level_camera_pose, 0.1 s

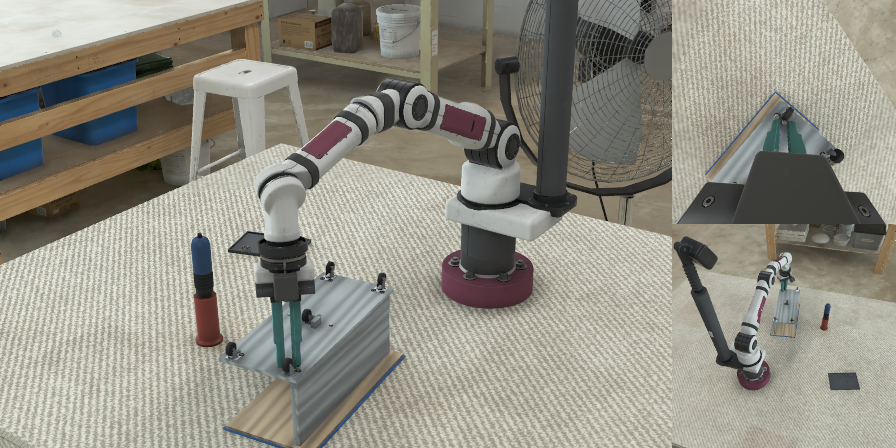R -91 748 1213, 0 99 -16, -99 -1 -11, 10. Camera 887, -1 41 91, 100 3 0
R477687553500599484401499489010

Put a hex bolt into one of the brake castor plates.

R477685554501599484401499488021
